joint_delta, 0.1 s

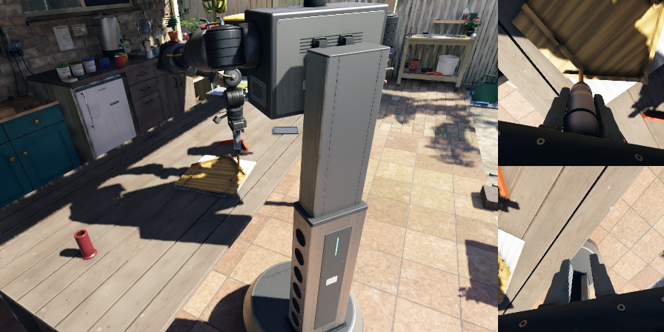R joints 87 25 -107 111 -73 -9 -5, 451 -171 237, 0 0 -100, 0 -100 0, 25. L joints 79 18 -114 113 -68 -20 87, 387 137 165, -1 -1 -100, 99 -11 -1, 32. Torso joints 896. Base. Camera -753 518 767, 80 -30 -51, -38 -93 -4

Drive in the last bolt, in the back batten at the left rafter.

L497500499498502497498468 B500500500
